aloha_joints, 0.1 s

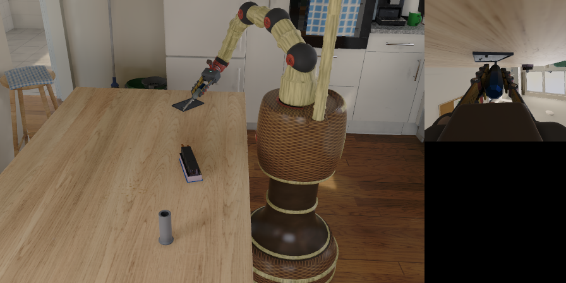R joints 59 60 23 64 53 88 28, 503 -364 52, 44 82 -36, -88 47 0, 29. Torso joints 204. Base. Camera 329 1735 944, 4 -87 -49, -100 -5 1
[1.036, 1.042, 0.393, 1.119, 0.923, 1.535, 0.486, 0.22, 0.204, 0.000, 0.000, 0.000]

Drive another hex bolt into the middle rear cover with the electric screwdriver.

[1.033, 1.040, 0.394, 1.121, 0.922, 1.531, 0.487, 0.11, 0.204, 0.000, 0.000, 0.000]
